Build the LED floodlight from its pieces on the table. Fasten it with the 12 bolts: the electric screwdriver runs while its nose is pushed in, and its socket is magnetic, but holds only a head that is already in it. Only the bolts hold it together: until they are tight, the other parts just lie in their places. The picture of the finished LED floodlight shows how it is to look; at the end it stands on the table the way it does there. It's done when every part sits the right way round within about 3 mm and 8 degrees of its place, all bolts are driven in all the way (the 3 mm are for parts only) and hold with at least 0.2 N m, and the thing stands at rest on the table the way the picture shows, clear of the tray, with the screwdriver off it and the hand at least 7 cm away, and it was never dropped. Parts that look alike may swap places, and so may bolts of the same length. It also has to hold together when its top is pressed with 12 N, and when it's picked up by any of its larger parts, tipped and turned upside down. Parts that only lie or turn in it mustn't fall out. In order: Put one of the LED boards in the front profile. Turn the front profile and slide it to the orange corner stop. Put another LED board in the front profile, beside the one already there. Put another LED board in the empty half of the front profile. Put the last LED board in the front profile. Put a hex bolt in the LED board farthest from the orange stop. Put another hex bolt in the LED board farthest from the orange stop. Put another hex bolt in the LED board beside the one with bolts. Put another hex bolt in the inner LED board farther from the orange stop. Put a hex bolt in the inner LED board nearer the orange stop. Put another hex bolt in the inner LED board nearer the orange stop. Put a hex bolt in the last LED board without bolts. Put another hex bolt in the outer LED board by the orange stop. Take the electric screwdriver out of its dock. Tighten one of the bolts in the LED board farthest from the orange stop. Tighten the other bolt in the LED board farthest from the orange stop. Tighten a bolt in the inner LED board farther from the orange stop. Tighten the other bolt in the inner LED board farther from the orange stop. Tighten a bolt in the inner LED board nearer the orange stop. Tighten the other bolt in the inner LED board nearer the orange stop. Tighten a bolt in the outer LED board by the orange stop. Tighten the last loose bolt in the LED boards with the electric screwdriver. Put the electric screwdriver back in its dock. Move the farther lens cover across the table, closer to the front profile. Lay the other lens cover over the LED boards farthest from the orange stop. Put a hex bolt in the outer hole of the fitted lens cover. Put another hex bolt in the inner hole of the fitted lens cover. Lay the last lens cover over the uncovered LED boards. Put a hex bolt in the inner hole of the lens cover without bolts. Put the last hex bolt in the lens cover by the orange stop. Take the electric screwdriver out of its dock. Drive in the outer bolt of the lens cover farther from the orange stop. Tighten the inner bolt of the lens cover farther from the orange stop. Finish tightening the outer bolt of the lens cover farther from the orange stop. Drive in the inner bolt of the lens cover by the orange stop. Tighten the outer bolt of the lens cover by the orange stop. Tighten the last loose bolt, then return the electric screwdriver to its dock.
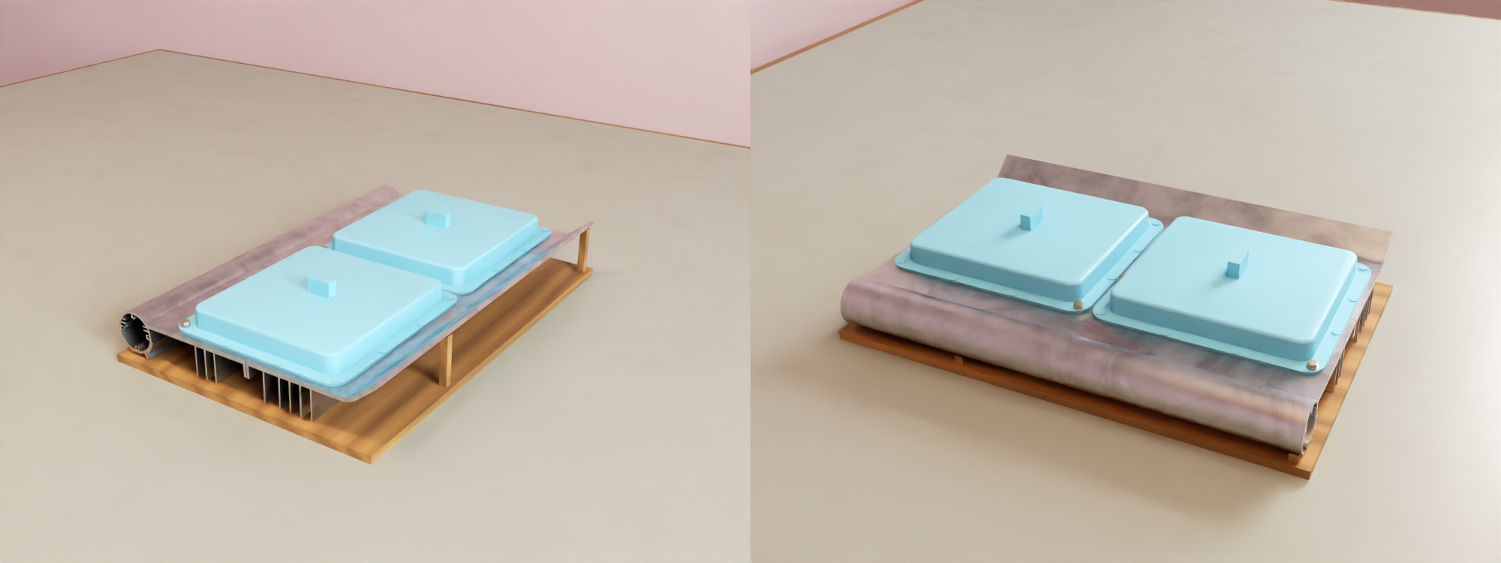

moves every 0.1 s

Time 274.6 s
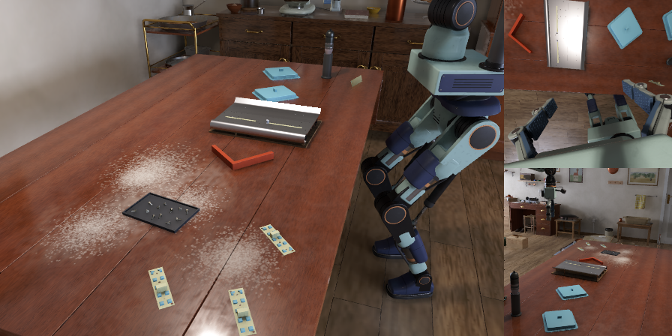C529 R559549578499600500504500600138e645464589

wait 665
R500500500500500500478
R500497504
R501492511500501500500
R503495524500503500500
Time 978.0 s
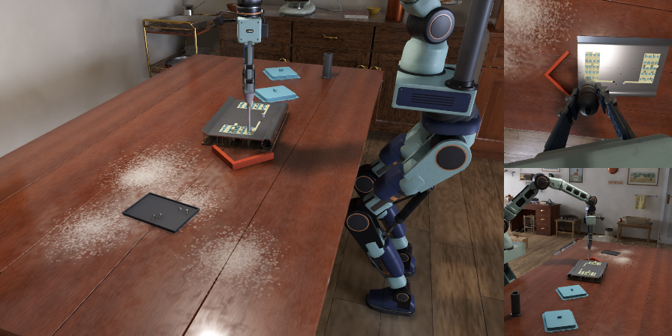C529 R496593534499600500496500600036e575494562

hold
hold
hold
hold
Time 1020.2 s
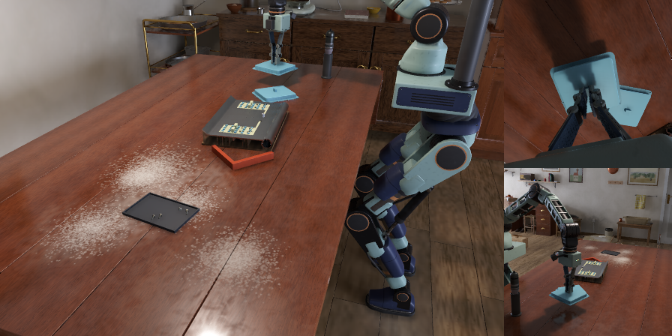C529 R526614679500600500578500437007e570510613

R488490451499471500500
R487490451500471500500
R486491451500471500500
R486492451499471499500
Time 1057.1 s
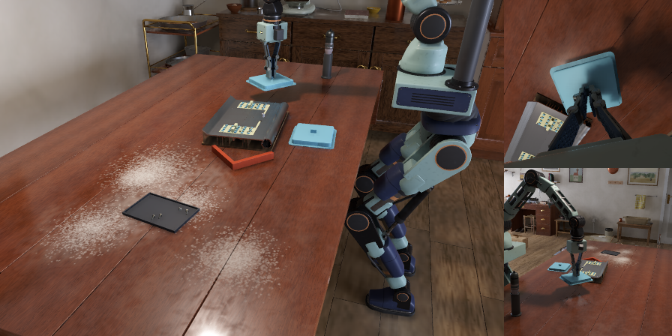C529 R518613629499600500584500554007e579491592

R484484462500482499500
R484488462500482500500
R483490462499481500500
R483493463499482500500
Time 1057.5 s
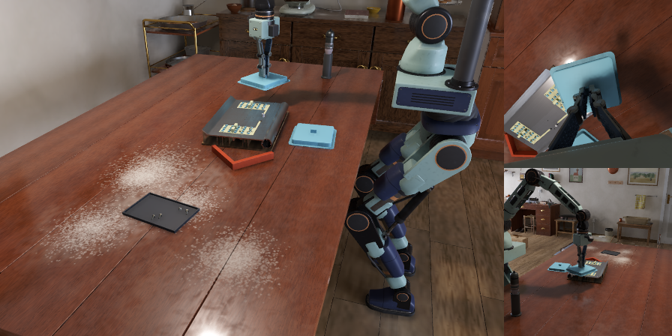C529 R510607613500600501565500576007e579490586

R483496463499482500500
R484500463500482500500
R485505463500482500500
R484512464500482501500
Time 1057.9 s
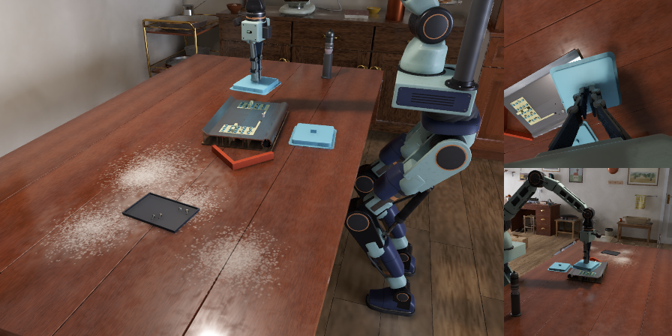C529 R502607597500600500543499590007e576492581

R485518468500484501500
R489521478499489500500
R495521489499494500500
R498514497
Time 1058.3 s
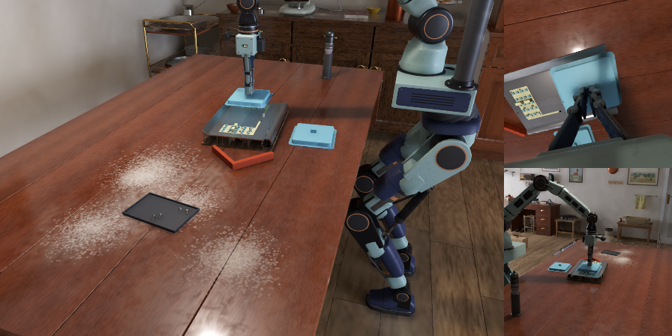C529 R497615587500600500526500597007e570497579

hold
hold
hold
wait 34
R501500499
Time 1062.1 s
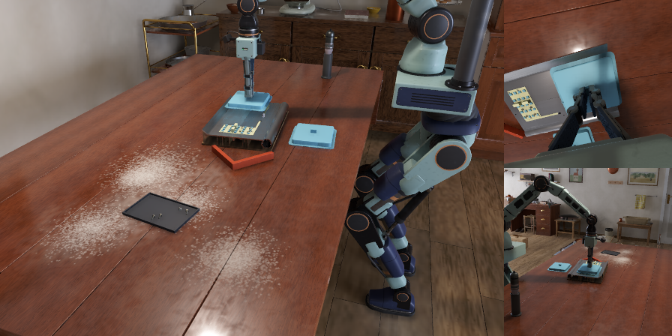C529 R497617587500600500526500597007e570498579

R504502494
R506504489
R506506489500500499500
R505508493
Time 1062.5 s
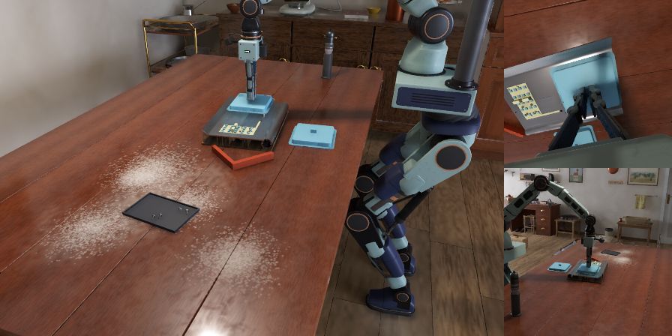C529 R499618583500600500526500597007e570497577

R503508497
R501507499
R500505500
hold
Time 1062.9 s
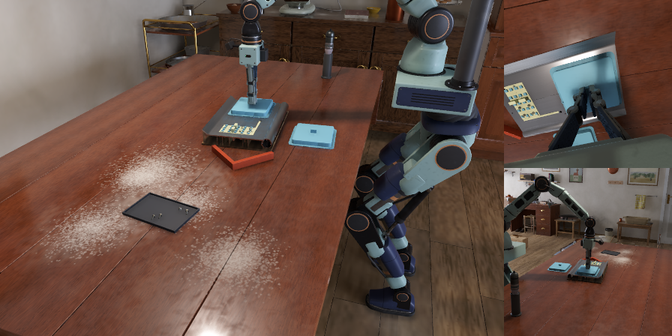C529 R500621582501600500526500597007e569498577

R500501500
hold
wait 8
R499499501
R498499502
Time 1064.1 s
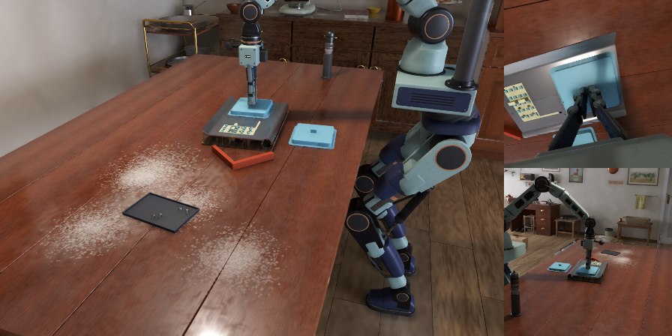C529 R499621582501600500526500597007e569499577

hold
hold
R500500500501500501500
hold
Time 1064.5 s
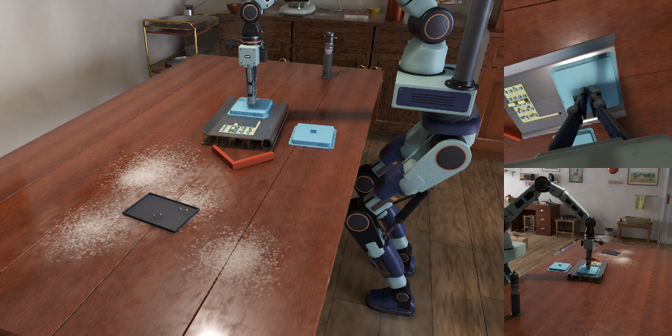C529 R499621583500600500526500597007e569499577

R500500500500500500500
R500500500
hold
hold
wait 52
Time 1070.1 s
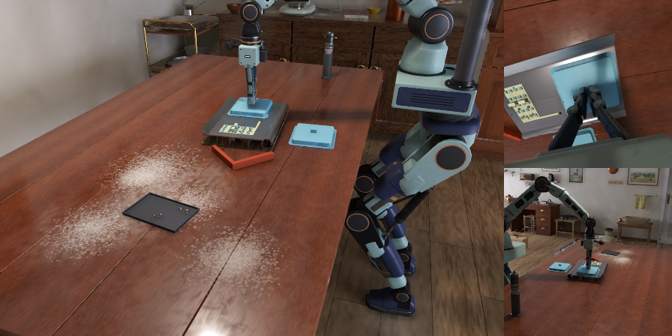C529 R499621583500600500526500597007e569499577

R500500500500500500514
R500500500500500500513
hold
hold
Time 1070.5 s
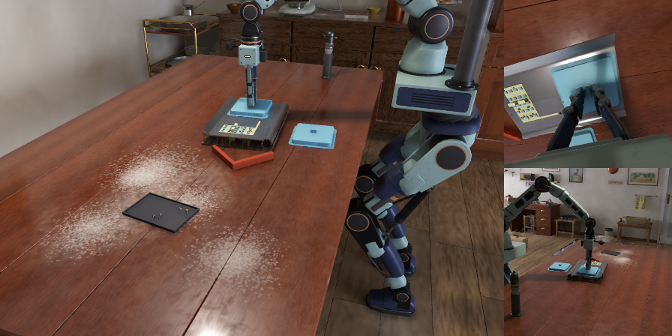C529 R499621583500600500526500597020e569499577

R500499500
R500491499
R498481497500499500500
R489473488500495500500
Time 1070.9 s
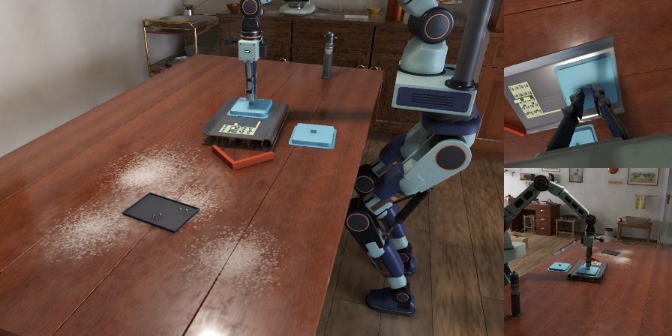C529 R498616582500600500525500597020e571497577

R479471477500491500540
R473478468500487500540
R472486466500486500540
R471495466500486500540
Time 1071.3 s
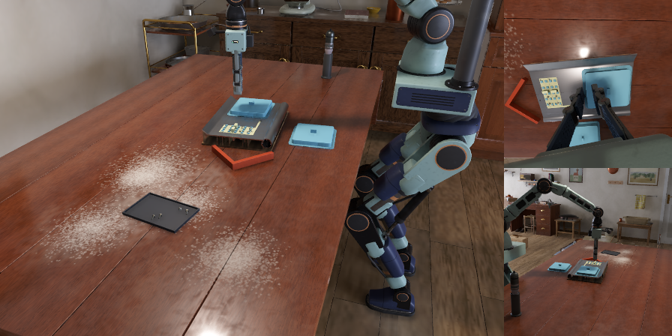C529 R486607569500600500506500600020e568501573

R472503468499486501540
R480511478499490501540
R489513488500495501540
R496509496500498501540
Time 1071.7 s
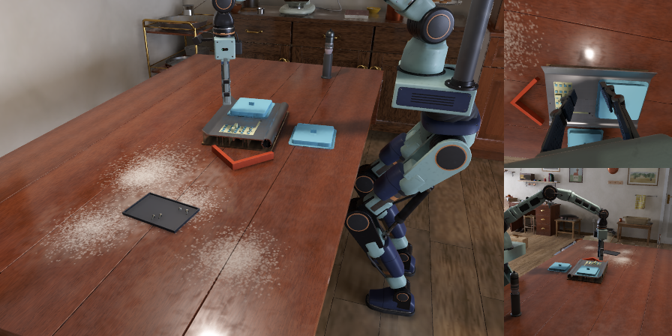C529 R479611560500600500493500600063e561510570

R499503499500499500540
R500500501500500500530
hold
hold
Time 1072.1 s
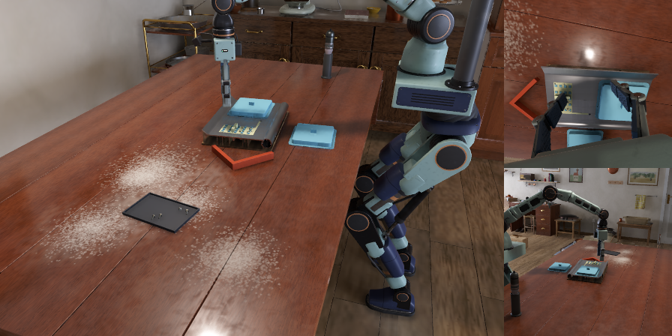C529 R479611561500600500493500600100e560510569

hold
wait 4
B500501500
B500503500
B500506500
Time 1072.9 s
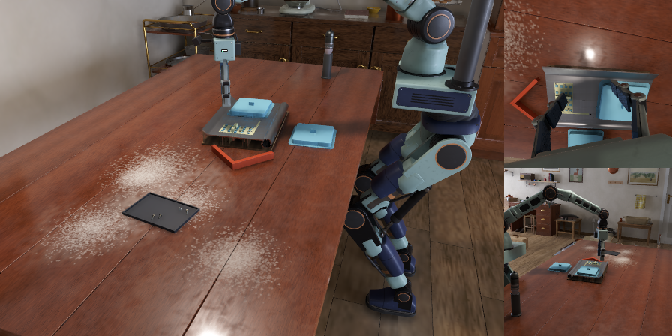C529 R478611560500600500493500600100e560510569

B500509500
B500511500
B500514500
B500517500
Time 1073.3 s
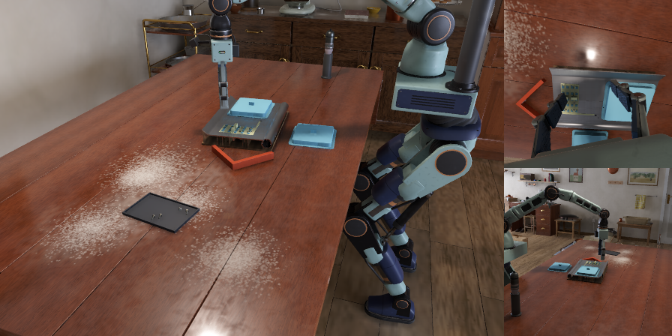C529 R476611555500600500493500600100e559510565

B500519500
B499521500
B499524500
B500526500
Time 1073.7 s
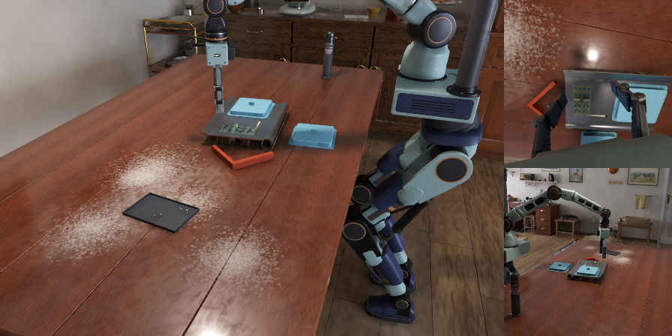C529 R473611546500600500493500600100e556510556

B500528500
B500530500
B499532501
B499533501
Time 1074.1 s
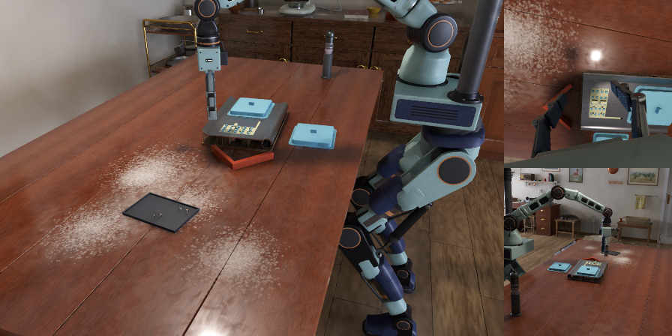C529 R469611535500600500493500600100e551510544

B500535500
B500535500
B500537500
B499538500
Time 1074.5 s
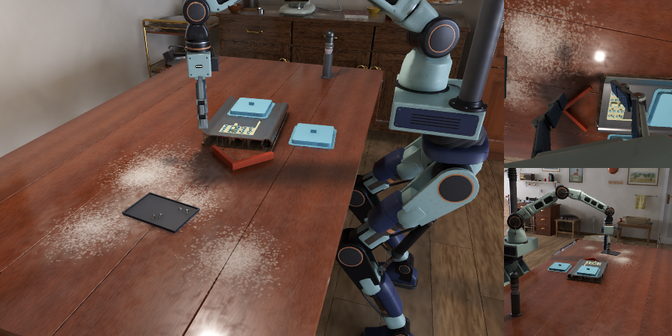C529 R463611518500600500493500600100e546510529

B499539500
B499539500
B500539500
B500540500
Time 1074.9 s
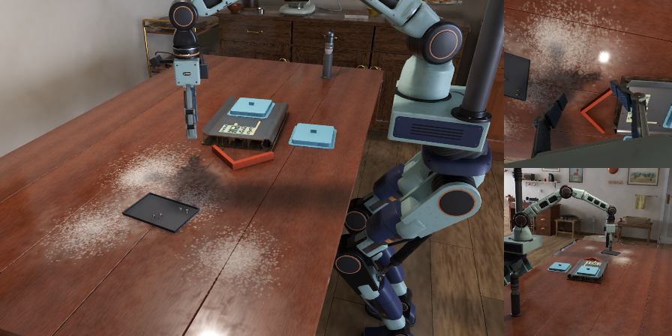C529 R457611502500600500493500600100e540510513

B500540501
B499539501
B499539500
B500538500
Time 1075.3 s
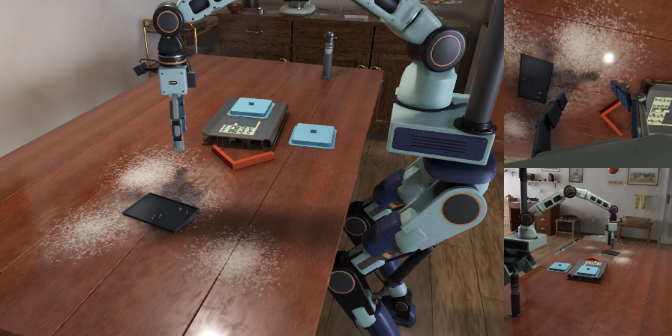C529 R451611485500600500493500600100e534510496

B500537500
B500537500
B499535500
B499533500
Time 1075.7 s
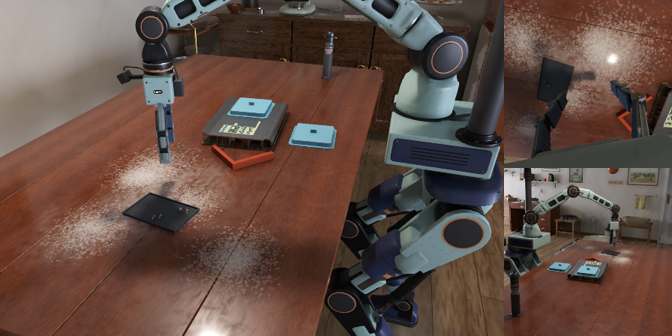C529 R446611472500600500493500600100e528510481

B500532500
B500531500
B500530500
B499527500
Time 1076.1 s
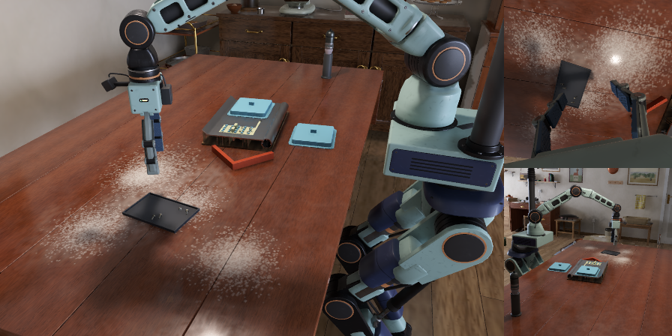C529 R441611458500600500493500600100e524510468

B500524500
B500522500
B500520501
B499518501
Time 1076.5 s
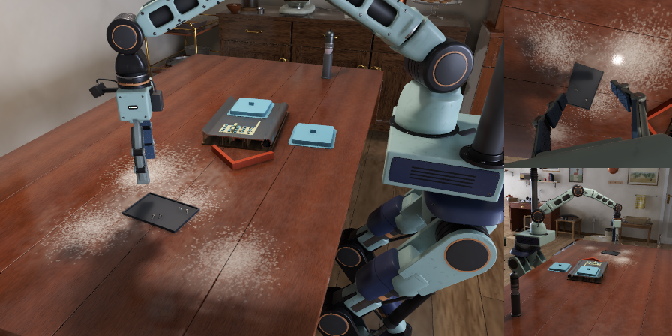C529 R438611450500600500492500600100e520510459

B500516500
B500513500
B500510500
B500507500
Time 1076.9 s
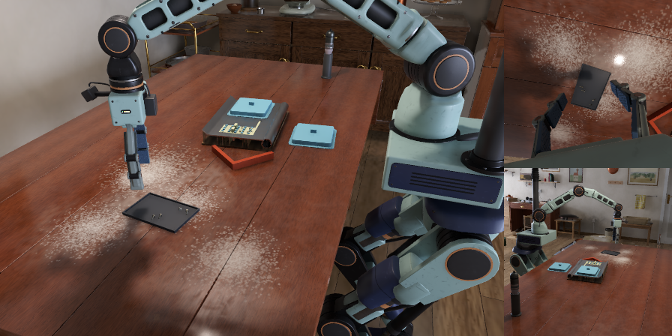C529 R436611444500600500492500600100e518510453

B500504500
hold
hold
hold
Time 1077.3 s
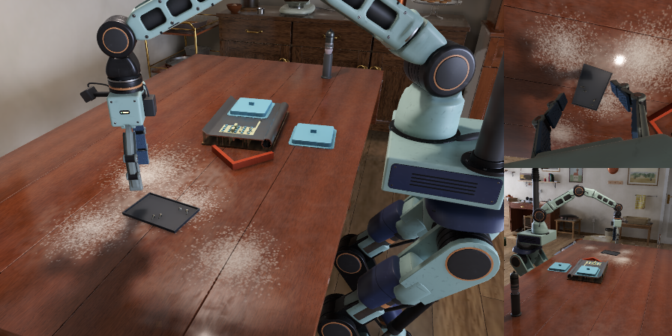C529 R436611443500600500492500600100e518510453

hold
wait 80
R500500500500500500460
R501499499500497500460
R502498498500491500460
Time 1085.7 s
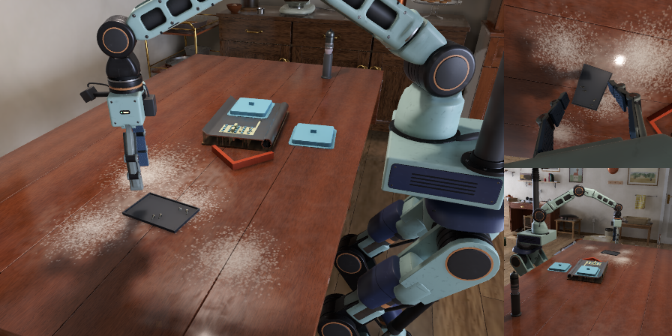C529 R436611443500600500491500600083e518510453

R504501497499484500460
R507506495499477500460
R509509493499471501460
R509511492499468501471
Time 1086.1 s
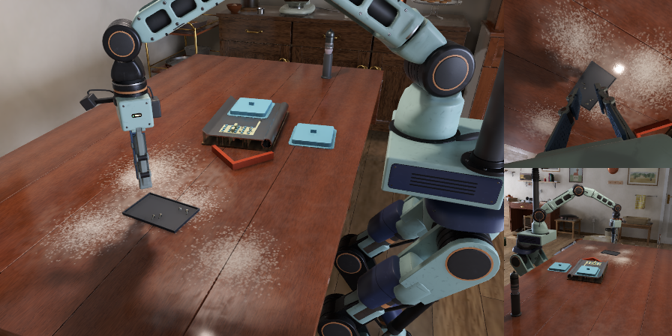C529 R439613441499600499459501591025e519508454

R508512493499467501500
R507514493499468501500
R508516494499469501500
R508517494499470501500
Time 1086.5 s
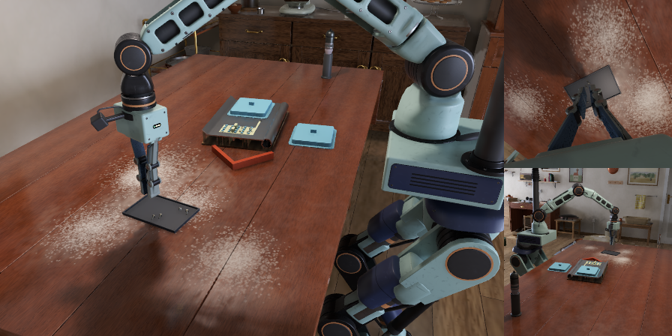C529 R442619438499600498421501561011e519508457

R506517494499475501500
R504515496500482501500
R503510498500489501500
R501505500
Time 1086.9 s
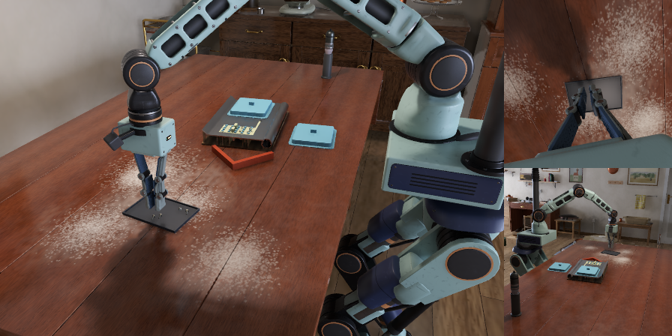C529 R444626436498600497406500535011e518510459

hold
R500500500
hold
hold
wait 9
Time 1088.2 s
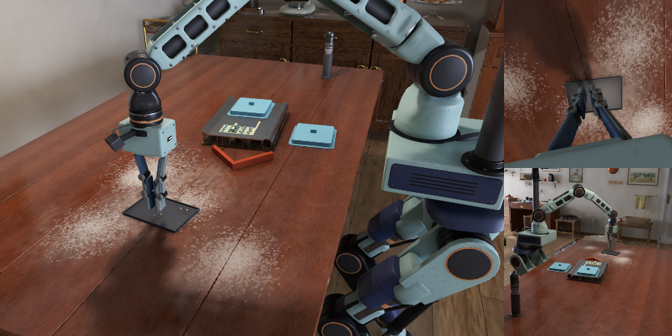C529 R444626436498600497406499535011e518510459

R500501502
R501502504
R501503505
R501503504500499500500
